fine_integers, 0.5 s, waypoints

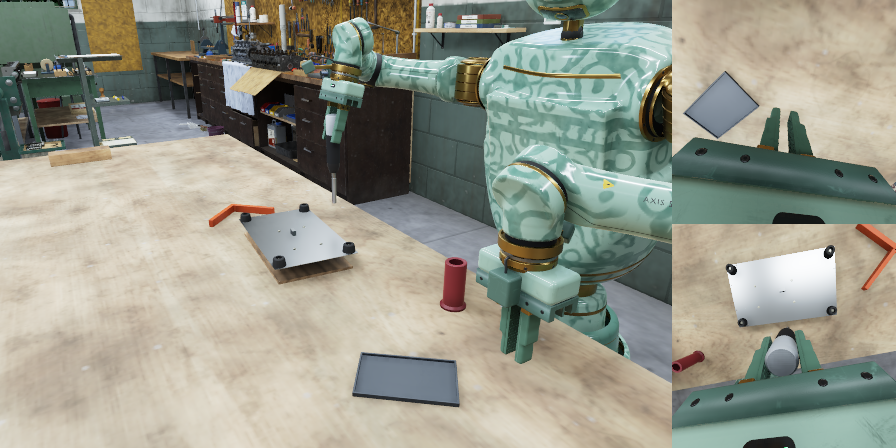R 440 -326 1018, 27 0 -96, 0 -100 0, 31. L 519 301 872, -1 1 -100, -1 100 1, 12. Base. Camera 958 655 1251, -44 -82 -37, -88 48 -2
43989,-32635,101809,31105,-38,4240,3117,51859,30131,87227,105,-31356,-96,1236,0,0,0

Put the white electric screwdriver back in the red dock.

41468,-12702,103908,31157,-11,4199,46,51850,30138,87211,109,-31351,-86,1236,-1,14,0
